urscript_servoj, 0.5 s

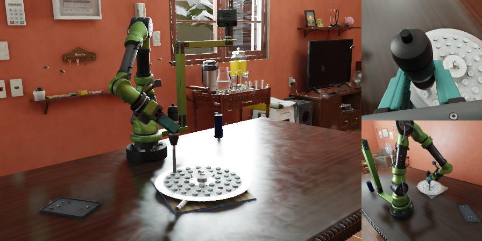R joints 13 7 -34 128 21 93 0, 279 -70 943, 32 68 -66, 95 -27 18, 37. Camera 1256 -786 1228, -77 60 -21, 62 79 -3
servoj([0.2341, 0.1265, -0.5998, 2.2274, 0.3669, 1.6313, 0.0016])
rq_move(156)

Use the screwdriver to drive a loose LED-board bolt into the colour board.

servoj([0.2418, 0.1524, -0.5997, 2.2353, 0.3863, 1.6205, -0.0290])
rq_move(255)
